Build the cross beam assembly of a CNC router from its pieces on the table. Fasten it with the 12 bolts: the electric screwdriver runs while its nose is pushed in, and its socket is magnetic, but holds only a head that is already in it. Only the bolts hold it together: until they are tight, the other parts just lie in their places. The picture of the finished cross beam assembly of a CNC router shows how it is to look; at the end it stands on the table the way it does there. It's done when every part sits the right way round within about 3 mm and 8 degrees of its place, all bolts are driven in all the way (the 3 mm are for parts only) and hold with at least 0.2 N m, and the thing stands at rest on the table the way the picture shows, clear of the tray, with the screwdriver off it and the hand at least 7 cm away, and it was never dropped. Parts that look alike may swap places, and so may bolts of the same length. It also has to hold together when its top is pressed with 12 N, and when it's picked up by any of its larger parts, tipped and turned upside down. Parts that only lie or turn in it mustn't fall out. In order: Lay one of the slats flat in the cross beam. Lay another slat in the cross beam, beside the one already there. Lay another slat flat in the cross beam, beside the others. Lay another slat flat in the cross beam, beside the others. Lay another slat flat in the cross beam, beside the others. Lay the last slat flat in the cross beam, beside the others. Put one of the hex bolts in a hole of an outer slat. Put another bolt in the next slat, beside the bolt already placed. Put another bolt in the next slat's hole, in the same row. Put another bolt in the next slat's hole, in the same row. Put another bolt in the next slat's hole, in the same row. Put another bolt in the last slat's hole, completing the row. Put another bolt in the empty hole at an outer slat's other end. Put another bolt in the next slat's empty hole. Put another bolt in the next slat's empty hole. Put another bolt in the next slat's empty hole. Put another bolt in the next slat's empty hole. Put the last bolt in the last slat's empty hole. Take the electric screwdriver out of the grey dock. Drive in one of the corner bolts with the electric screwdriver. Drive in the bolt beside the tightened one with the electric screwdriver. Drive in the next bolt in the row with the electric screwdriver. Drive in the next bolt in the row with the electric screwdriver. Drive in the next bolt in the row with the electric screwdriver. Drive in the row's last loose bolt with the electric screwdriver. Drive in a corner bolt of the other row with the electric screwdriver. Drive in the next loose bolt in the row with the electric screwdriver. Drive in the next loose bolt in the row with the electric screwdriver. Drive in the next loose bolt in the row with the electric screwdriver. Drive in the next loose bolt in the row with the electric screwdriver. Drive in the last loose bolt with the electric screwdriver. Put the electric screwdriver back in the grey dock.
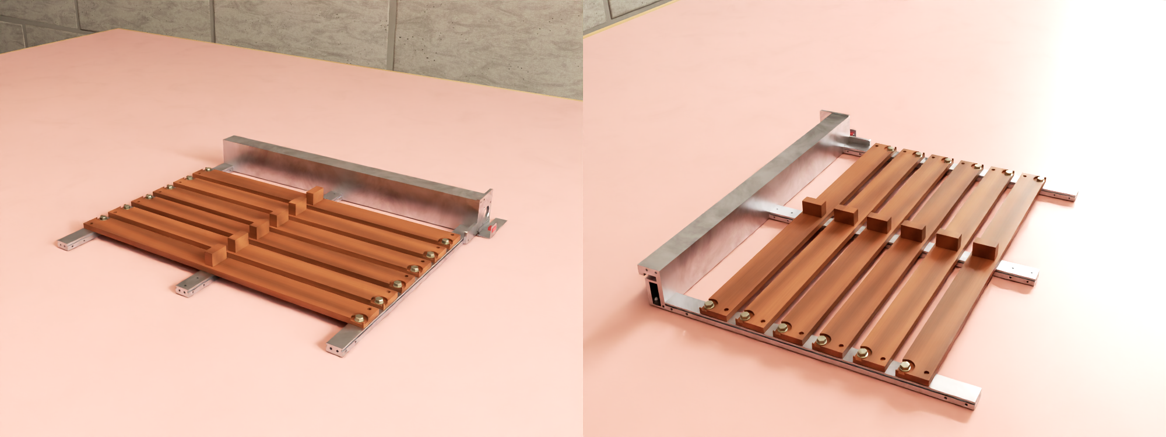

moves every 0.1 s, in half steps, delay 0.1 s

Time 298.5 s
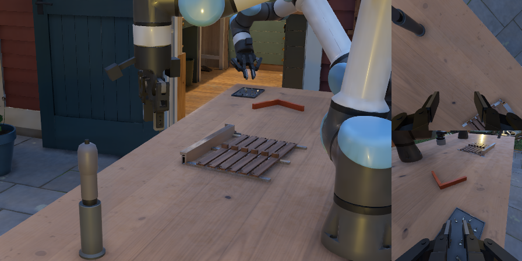C517 R557611794506563423400501493020 L479581523500600500460500592062

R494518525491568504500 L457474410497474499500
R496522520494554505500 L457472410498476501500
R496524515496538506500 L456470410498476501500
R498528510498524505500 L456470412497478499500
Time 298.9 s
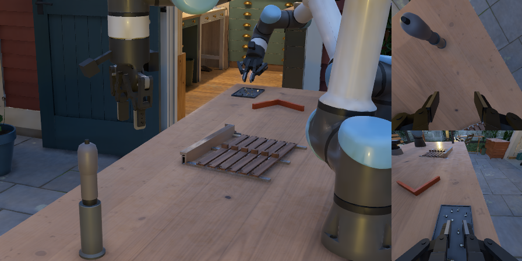C517 R556616800468557425408500539020 L469574501500600500442500581062

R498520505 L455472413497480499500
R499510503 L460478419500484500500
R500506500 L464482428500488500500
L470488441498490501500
